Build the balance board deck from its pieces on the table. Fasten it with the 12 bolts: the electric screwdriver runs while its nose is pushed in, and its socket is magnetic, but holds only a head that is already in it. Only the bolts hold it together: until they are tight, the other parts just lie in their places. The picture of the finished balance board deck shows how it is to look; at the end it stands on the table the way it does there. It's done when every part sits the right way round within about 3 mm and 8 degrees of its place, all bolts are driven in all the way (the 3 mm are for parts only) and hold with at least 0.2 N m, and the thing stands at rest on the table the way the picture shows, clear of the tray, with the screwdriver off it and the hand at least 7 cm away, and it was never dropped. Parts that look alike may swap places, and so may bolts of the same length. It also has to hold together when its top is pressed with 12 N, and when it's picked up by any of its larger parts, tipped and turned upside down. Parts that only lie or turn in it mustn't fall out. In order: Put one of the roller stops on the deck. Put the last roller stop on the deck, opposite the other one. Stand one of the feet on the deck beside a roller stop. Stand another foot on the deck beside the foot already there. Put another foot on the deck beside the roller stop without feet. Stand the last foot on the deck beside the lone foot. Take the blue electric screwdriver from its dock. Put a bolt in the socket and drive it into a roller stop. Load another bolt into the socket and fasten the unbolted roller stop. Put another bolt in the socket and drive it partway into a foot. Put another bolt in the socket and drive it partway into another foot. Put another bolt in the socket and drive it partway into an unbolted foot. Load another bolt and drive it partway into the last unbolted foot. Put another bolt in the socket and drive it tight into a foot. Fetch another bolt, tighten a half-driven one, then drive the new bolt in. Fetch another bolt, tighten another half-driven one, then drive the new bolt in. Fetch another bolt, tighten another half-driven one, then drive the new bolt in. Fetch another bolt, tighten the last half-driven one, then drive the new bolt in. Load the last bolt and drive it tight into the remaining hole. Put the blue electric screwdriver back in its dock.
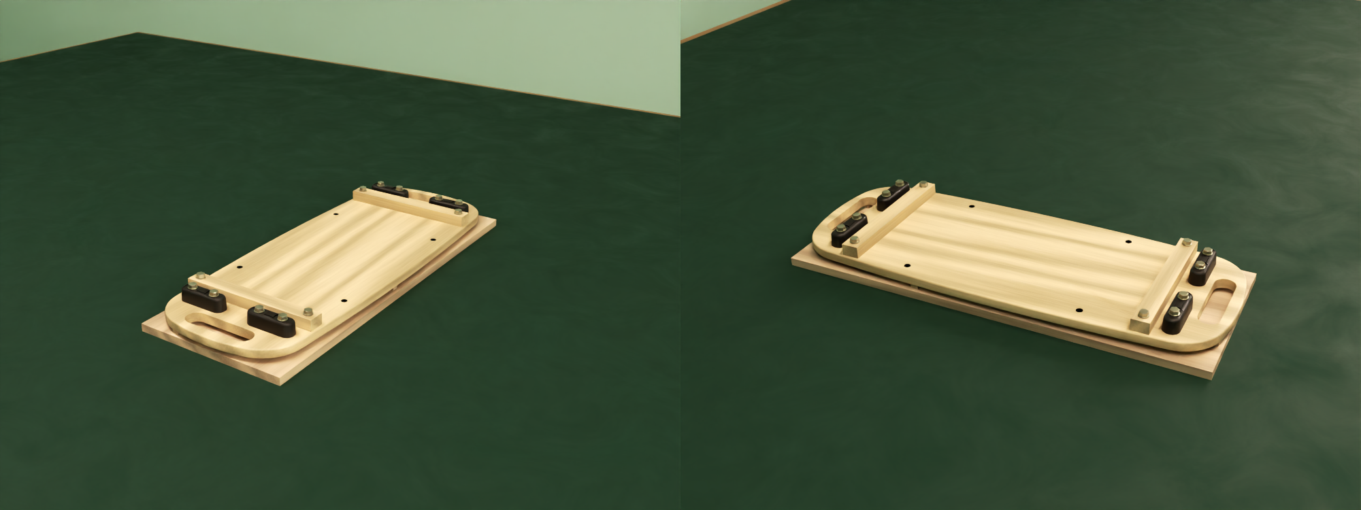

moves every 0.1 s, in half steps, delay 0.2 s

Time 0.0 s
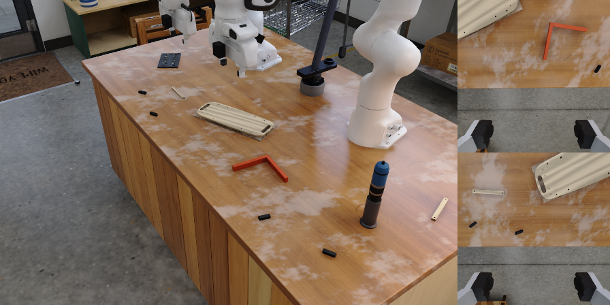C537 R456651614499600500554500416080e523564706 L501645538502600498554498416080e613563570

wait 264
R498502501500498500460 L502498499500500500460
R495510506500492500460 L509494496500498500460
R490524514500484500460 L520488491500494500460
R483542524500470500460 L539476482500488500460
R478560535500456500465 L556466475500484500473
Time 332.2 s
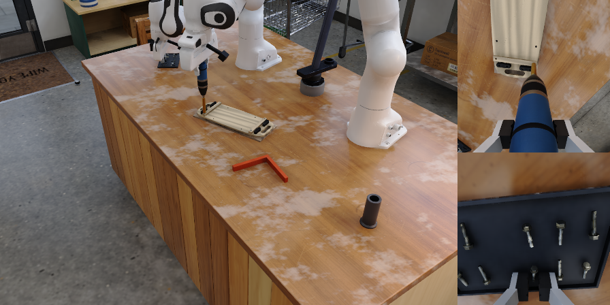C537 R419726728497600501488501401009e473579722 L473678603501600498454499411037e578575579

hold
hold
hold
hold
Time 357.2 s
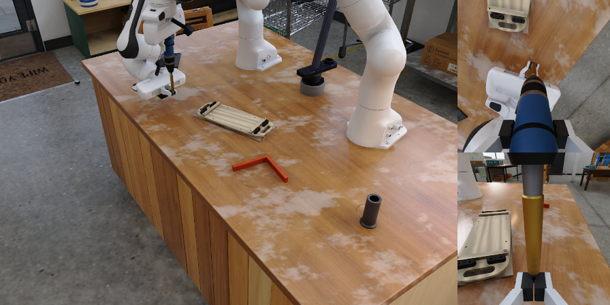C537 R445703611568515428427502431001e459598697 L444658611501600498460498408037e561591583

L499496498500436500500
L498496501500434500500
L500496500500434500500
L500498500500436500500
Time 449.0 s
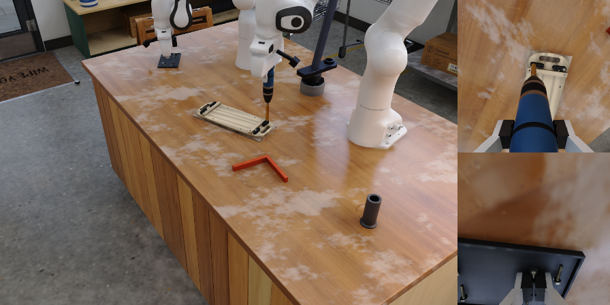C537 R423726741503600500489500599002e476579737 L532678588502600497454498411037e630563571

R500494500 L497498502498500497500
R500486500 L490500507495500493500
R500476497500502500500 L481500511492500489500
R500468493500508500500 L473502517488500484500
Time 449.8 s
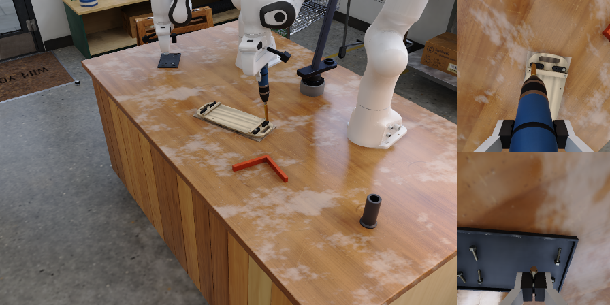C537 R423720739502600499497501600002e482574735 L526678592515598488454496411037e617562574

R490492455502568503500 L472508522486500480500
R490494455501568504500 L472510522486500480500
R489494454501568504500 L472512522486500480500
R490496451502570503500 L474512519486500480500
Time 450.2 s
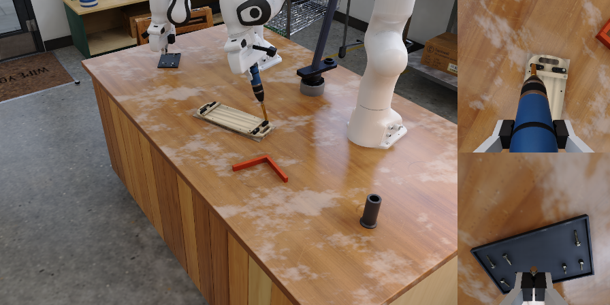C537 R422716732500600500540500591002e484572729 L519680596530592477453493412037e600565577

R490496451504570502500 L478508518488500484500
R489496454504570502500 L484504512491500487500
R490496455505570504500 L490500507494502492500
R492496454506570501500e502502454 L493496505497502495500
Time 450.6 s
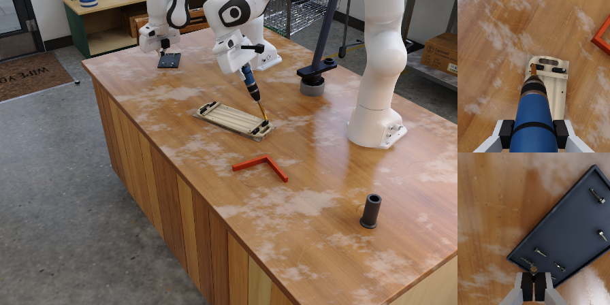C537 R420715721498600502582501558002e483572721 L514683600542585468453491412037e586571580

R492494451506570501500 L495490503499500498500
R493494449508572501500 L497484502
R499494447512572499500 L490474507501494502500
R499494444512570496500 L478464513503488505500
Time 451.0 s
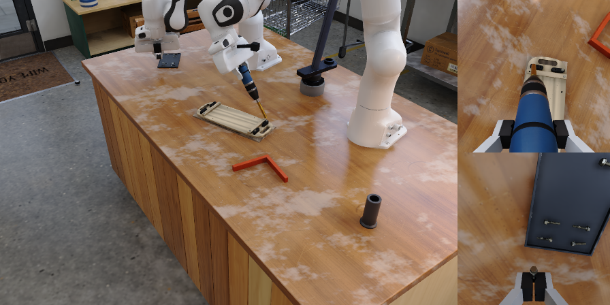C537 R418714711499600507600501507002e484573712 L512682601546582466452490413037e582573581

R500494441512570496500 L456458521506480508500
R502494440513570494500 L439454528506474513500
R500494438511570492500 L424456534507466517500
R499494437510570490500 L413456537507460520500
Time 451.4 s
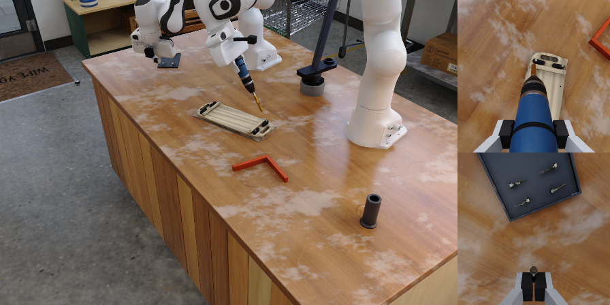C537 R418713699506599514589501454002e485573704 L507676604545585472460491409037e582573581

R500496438508570487500 L407456532508458521500
R501494436507568485500 L405456528506458523500
R506494432508568480500 L402458521505458524500
R511492426507566475500 L400460515502458523500
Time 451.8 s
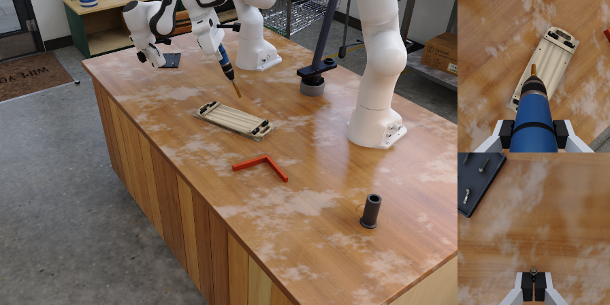C537 R418712685522597515553501415002e484576697 L489666611538592488489492401037e577576581

R519490420504564470500 L399456503500458524500
R523490415499562464500 L401456495499458526500
R527490410494560460500 L403456491496460525500
R530492408490560458500 L410464488495464521500
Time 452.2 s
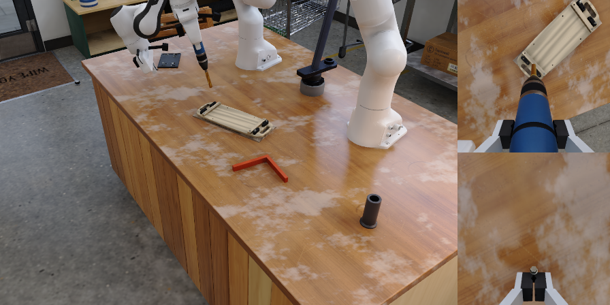C537 R420710669542590504505502400002e480581692 L468657614524597499522494403037e570581581

R532490404484554457500 L426476489496470518500
R535488404482548457500 L441490490496476515500
R537484403476542456500 L464504494497486510500
R541484402470538455500 L480512497498494504500
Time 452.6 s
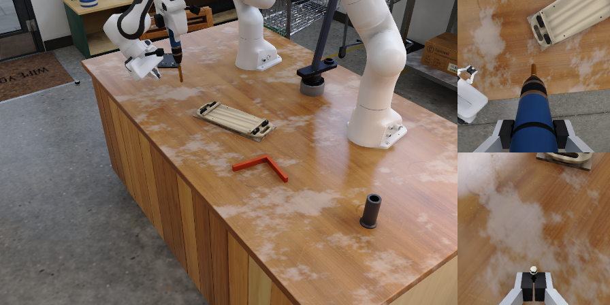C537 R426708649563574476462502407002e474586690 L449650611508600501549497413037e563588583

R543486401466532455500 L493514497
R542488404464528459500 L497508500
R537490417467524464500 L500504500
R533492435473520472500e486524490
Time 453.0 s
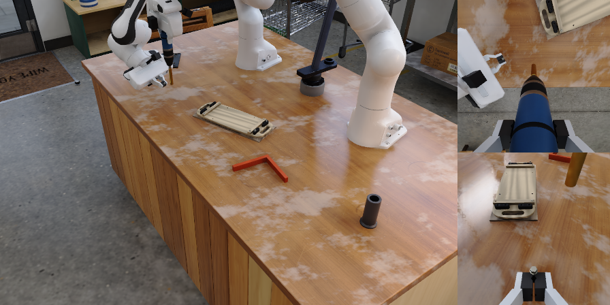C537 R435705627572543446439503421002e469592689 L444652611504600500555498416037e560591583

R526496454481512484500
R522498469490506493500
R516502484496504498500
R510502493
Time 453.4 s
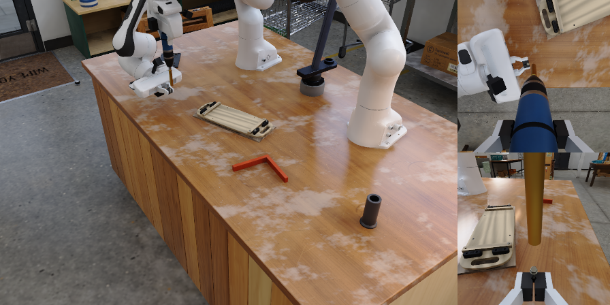C537 R442703612570517431429502429002e465597687 L444653611504600499554498416037e560591583

R504502499
hold
R500500500500502500500
hold
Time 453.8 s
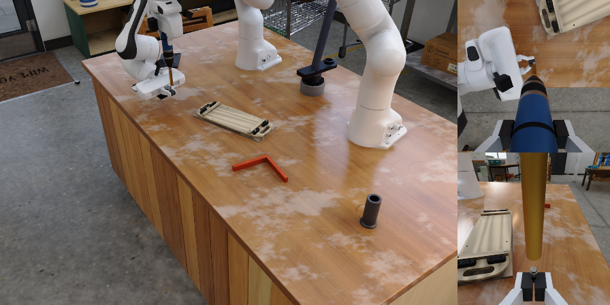C537 R445703610569515429428501430002e465597686 L444653610504600500554498416037e560591583

hold
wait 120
L500500500
L502506499
L502512499
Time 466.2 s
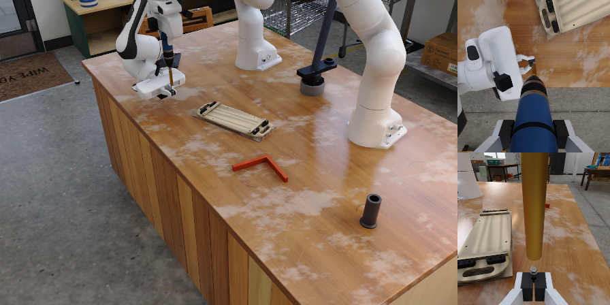C537 R445703610568515429428501431002e465597686 L444653611504600500554498416037e560591583

L500516497
L500514500
L500512500
L500508500500502500500
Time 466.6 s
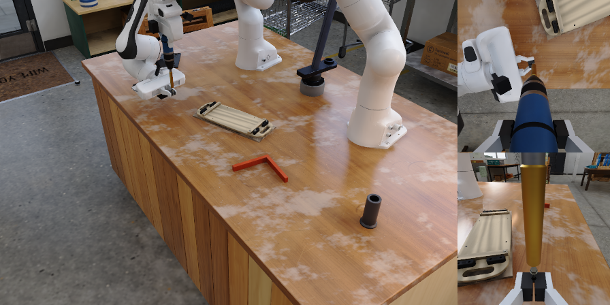C537 R445703610568515429428501431002e465597686 L444655610504600500554498416037e560591583

L500506500500504500500
L500504500500522500500
L501502502500542500500
L501502502500558500500
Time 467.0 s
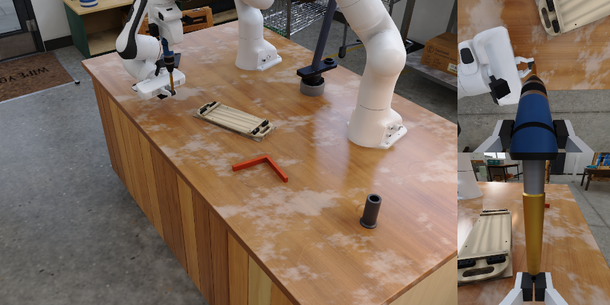C537 R445703610568515429428501431002e465597686 L444658610504600500553498415037e560592583

L501500502500568500500
L500500500500570500500
L500498500500570500500
L501498502500572500500
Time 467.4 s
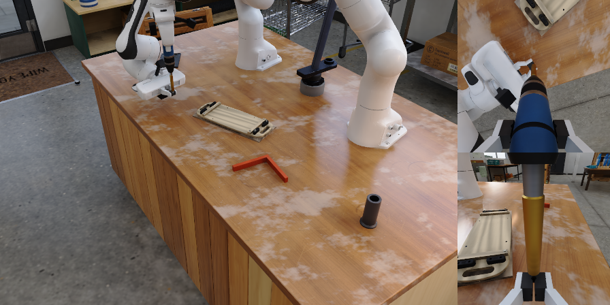C537 R445703610568515429428501431002e465597686 L444658611504600498514497401037e559592582

L500498500500570500500
L500498500500558500500
L500498500500542500500
L500498500500524500500
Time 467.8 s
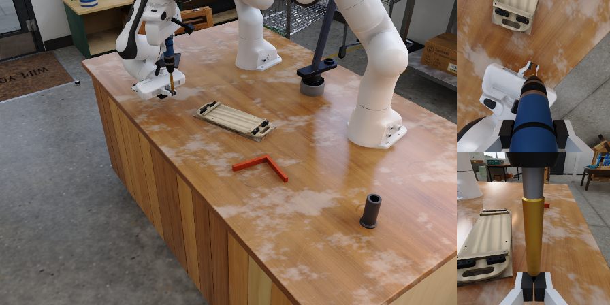C537 R445703610568515429428501431001e465597686 L444658611502600496461498408037e559592580

hold
hold
hold
hold
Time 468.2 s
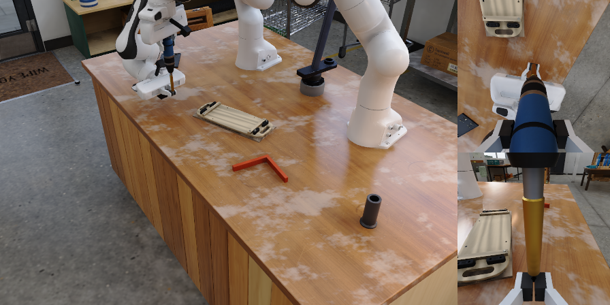C537 R445703610568515429428501431002e465597686 L444658611502600496443498418037e559592580

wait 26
R500500500500500500514
R500500500500500500512
hold
hold
hold
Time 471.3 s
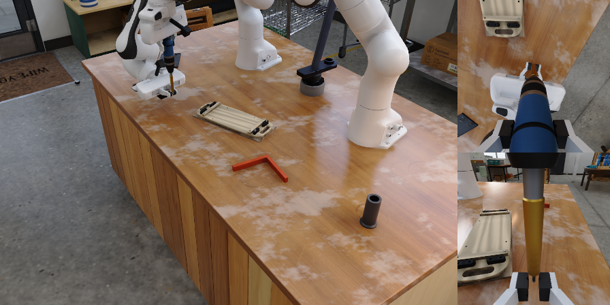C537 R445703610568515429428501431014e465597686 L444659611502600496443498418037e559592580

hold
R500500503
R496500508 L501494502
R490500514500500500496 L501490502
R480500524502498503500 L506486501
R468502538507496507500 L513486498500498500500
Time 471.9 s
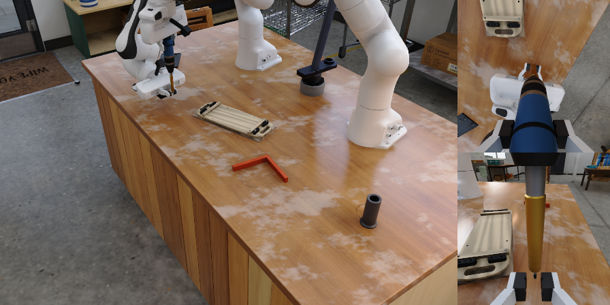C537 R444703611568515429428501431014e465597687 L444658611502600496443498418037e559592580

R457504553515492514500 L531492495500496500500
R449506566522486521500 L549504492500492500500
R441508576526482530500 L565516491500490500500
R435512585530478535500 L578528486500488500500
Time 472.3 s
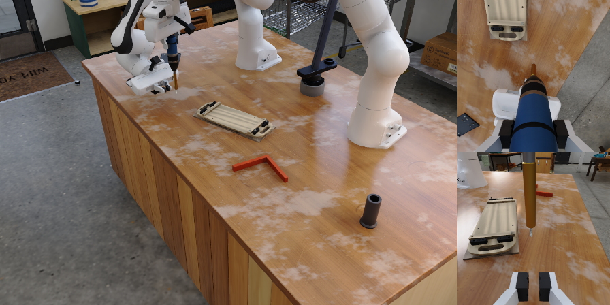C537 R437704620570525433431502428009e465596689 L449657611502600496445498417037e562589579

R436512590531474540500 L577536484500488500500
R438510588530470542500 L568540486502490499500
R443508589527464545500 L549538490500494497500
R450508595523456543500 L530532494499496498500
